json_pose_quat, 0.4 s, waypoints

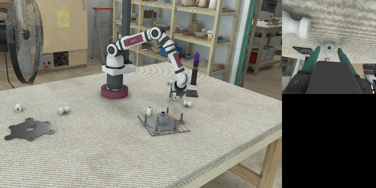R 278 265 788, -55 44 -70, -63 -78 0, 56. Camera 1332 -920 1419, -70 60 -37, 63 77 6
{"arm": {"position": [0.278, 0.265, 0.788], "rotation": [0.127, -0.870, 0.308, 0.363], "gripper": 0.056}}

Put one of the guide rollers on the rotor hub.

{"arm": {"position": [0.276, 0.267, 0.778], "rotation": [0.128, -0.871, 0.309, 0.361]}}
